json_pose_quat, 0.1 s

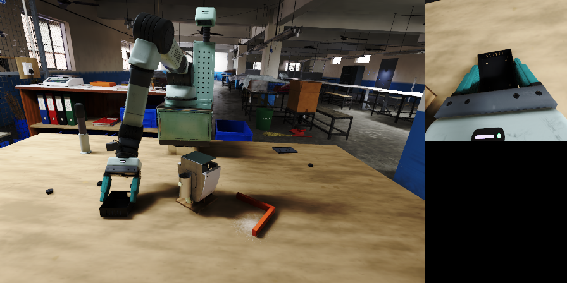R 524 -141 34, 70 3 -71, 5 -100 1, 74. Camera 1076 125 413, -95 1 -32, 0 100 4
{"arm": {"position": [0.524, -0.141, 0.034], "rotation": [0.007, -0.924, -0.025, -0.381], "gripper": 0.074}}

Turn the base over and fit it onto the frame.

{"arm": {"position": [0.524, -0.141, 0.036], "rotation": [0.008, -0.926, -0.027, -0.377], "gripper": 0.067}}
